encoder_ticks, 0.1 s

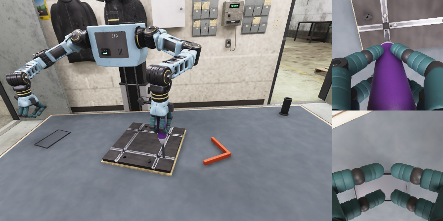R joints 34 63 -45 100 -113 86 33, 444 -351 106, 0 0 -100, -100 8 0, 6, tips 19 -11 109, 19 11 109, -19 11 109, -19 -11 109. L joints 61 61 -64 80 78 -89 9, 506 400 165, -3 -2 -100, -99 12 2, 7, tips 21 11 130, 19 -13 130, -19 -8 129, -19 10 129. Torso joints 738. Base. Camera 1052 589 548, -85 -26 -46, -27 96 -5
2430,2770,1533,3191,761,3026,2426,6,19,-11,109,19,11,109,-19,11,109,-19,-11,109,2743,2746,1322,2963,2939,1035,2155,7,21,11,130,19,-13,130,-19,-8,129,-19,10,129,738,0,0,2048

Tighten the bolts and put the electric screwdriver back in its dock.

2431,2769,1533,3191,761,3027,2426,6,19,-11,109,19,11,109,-19,11,109,-19,-11,109,2743,2745,1322,2963,2939,1034,2155,0,19,-1,124,19,8,119,-19,9,120,-19,-8,120,737,0,0,2048
